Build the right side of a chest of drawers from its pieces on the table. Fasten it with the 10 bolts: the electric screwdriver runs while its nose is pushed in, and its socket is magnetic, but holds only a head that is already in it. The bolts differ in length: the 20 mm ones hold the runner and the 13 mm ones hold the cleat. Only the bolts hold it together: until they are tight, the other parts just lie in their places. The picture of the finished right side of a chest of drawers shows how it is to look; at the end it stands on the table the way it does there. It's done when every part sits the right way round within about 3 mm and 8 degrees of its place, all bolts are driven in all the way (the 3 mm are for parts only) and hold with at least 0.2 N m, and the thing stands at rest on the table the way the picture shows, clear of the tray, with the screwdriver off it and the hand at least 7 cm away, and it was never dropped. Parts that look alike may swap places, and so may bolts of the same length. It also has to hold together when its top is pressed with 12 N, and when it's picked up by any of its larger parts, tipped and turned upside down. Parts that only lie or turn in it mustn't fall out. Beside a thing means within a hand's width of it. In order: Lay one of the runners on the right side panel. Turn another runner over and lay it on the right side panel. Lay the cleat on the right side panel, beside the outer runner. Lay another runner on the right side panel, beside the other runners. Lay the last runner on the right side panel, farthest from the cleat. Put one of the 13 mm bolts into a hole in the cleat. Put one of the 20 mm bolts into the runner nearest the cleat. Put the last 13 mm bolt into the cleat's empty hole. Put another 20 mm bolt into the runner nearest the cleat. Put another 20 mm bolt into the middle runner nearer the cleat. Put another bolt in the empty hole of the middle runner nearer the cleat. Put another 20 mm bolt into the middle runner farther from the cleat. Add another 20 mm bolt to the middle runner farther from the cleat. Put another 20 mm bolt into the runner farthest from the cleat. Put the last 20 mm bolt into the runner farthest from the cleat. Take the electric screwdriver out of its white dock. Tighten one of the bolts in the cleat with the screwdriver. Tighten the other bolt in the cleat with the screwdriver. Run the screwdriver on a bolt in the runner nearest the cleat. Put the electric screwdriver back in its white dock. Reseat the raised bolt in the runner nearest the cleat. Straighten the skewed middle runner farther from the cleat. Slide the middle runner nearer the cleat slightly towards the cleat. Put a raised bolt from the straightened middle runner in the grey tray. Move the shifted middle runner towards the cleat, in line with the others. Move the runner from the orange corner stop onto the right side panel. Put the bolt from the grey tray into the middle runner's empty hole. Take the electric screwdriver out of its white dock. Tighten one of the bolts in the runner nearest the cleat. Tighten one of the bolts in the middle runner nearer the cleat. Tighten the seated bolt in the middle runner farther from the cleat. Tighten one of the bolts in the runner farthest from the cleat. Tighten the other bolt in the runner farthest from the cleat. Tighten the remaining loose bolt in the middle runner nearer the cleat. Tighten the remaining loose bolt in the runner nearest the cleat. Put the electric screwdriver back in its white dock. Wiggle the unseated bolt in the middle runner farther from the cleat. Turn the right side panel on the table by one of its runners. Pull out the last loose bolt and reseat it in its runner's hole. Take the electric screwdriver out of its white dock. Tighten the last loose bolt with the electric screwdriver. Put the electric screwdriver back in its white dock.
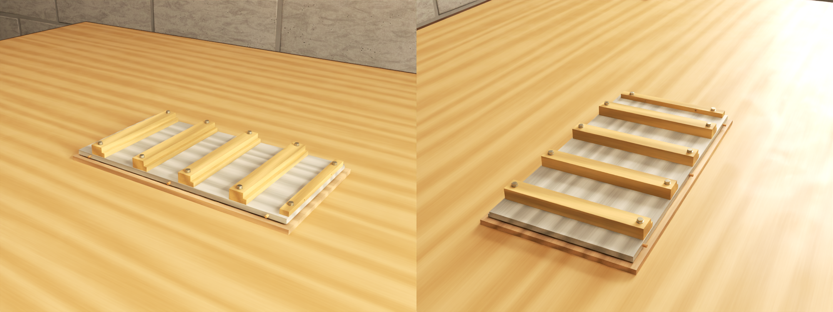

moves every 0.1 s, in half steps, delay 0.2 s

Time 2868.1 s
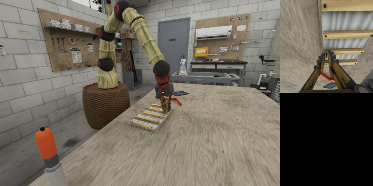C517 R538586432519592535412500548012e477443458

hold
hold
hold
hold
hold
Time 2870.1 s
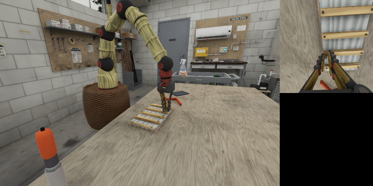C517 R538586432506599512414499551012e479438468

R500500500492500503500
R498500499
hold
hold
hold
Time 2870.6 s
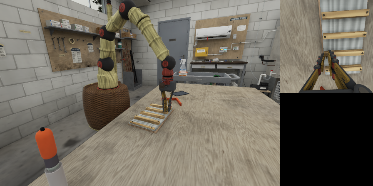C517 R538586432500600501414500551012e481438471

R497496501
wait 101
R498498499500500500488
hold
hold
R499496502
hold
hold
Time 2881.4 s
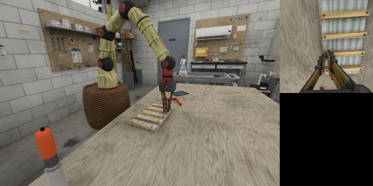C517 R538587432500600501414500551007e481438471

hold
hold
R497496501500504500500
R497494501500520500500
R495494502500542500500
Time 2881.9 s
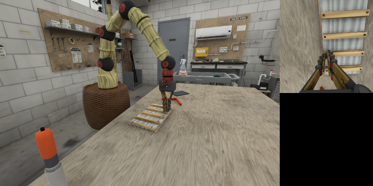C517 R538587432500600501414500551006e481438471

R495494502500570500500
R494494504500590500500
R496494505500600500500
R498494506500602500500
R498494506502602501500
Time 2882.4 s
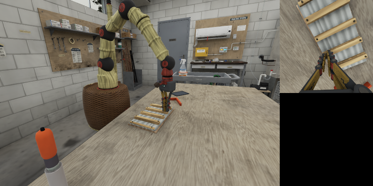C517 R537586433501600501447500585006e481437472

R498494506501600498500
R500494506501602498500
R500494504500602500500
R500496504500602500500
R502496505500600500500
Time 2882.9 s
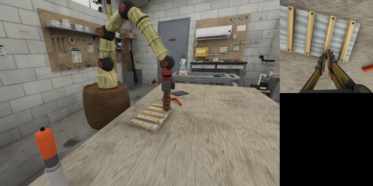C517 R537586435502600500537499593006e480437473

R503494503500602500500
R501494503501598498500
R502494501501580498500
R500496500500558500500
R498496499500532500500
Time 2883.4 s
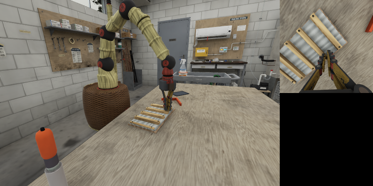C517 R539586436501600499597499526006e481437473

R497496501500512500500
hold
hold
hold
hold
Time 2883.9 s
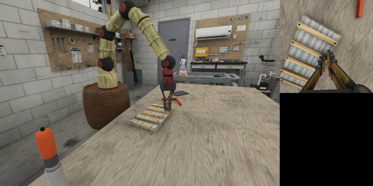C517 R539586436501600499600499498005e481437473

hold
hold
hold
hold
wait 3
R497498501500500500512
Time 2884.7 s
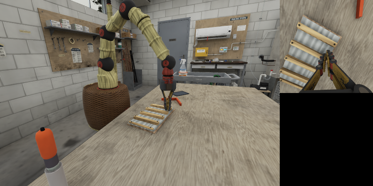C517 R539586436501600499600499499000e481437473

hold
hold
hold
hold
hold
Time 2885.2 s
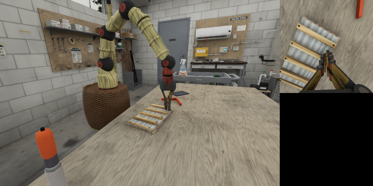C517 R539586436501600499600499499000e481437473

R498498499
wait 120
R497496501500500500505
hold
R496494500500500500508
R496490500
R498484499500500500512
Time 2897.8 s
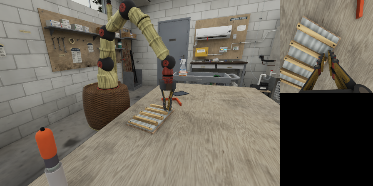C517 R539586436501600499600499499012e481437473

R498474499
R499468497500500500507
R491468496500490500500
R481472493500478500503
R464480486500462500500
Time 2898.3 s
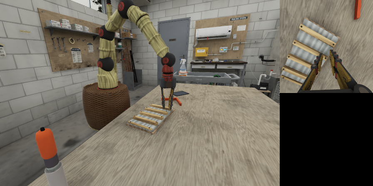C517 R539581436501600499600499499029e479435474

R448486478500446500504
R437494474502434501500
R435494473500430500503
R433498474500430500500
R433498472499430502500
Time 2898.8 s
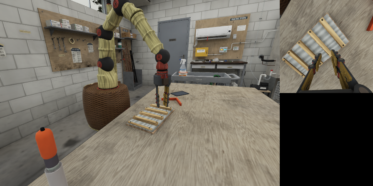C517 R528577431502600499593499538037e471431474

R445504477499440502500
R460510482499456502500
R476514491499474502500
R488514498499488502500
R496508500
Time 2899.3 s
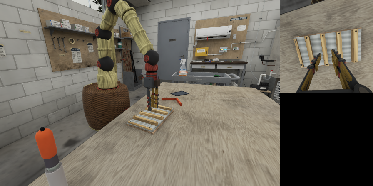C517 R513579425502600501558498581040e465429472

R499500502498500499500
R499496502
hold
hold
hold
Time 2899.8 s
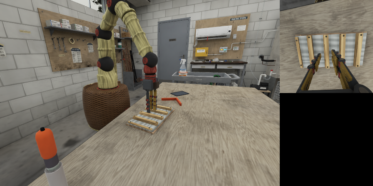C517 R512581424502600500554499584040e465430471

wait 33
R499498502500500500497
R499502502500500500507
R497508501
R497516501
R497520501
R499522504
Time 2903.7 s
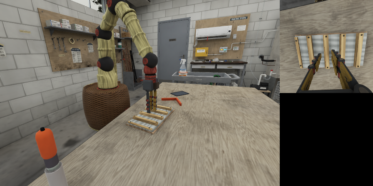C517 R512583424501600500554499584038e466431470

R499522502
R499516502
R499510502500500500503
R499504502
R499502502500500500495
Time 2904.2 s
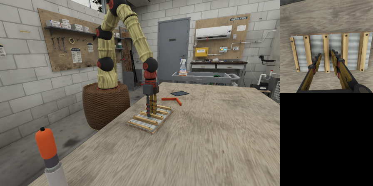C517 R512588424501600500554499584037e468434468

R499500502500500500460
hold
hold
hold
R497496501
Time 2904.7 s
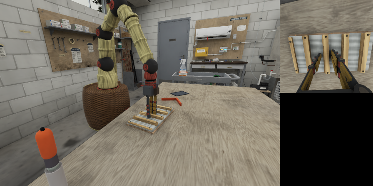C517 R512590425501600500554499584034e469435467

hold
hold
hold
hold
hold
